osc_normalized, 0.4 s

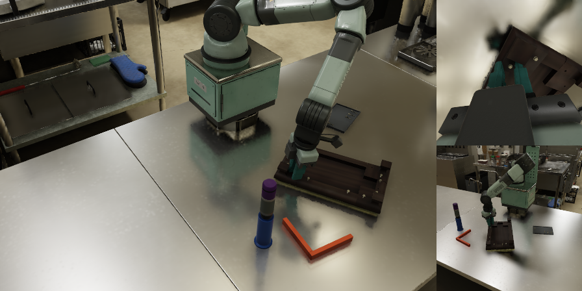R 390 -49 50, -12 0 -99, -92 36 11, 20. Camera 972 -709 882, -63 42 -65, 56 83 0

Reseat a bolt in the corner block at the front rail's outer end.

[0.002, -0.007, 0.008, 0.055, 0.009, 0.378, 0.79]
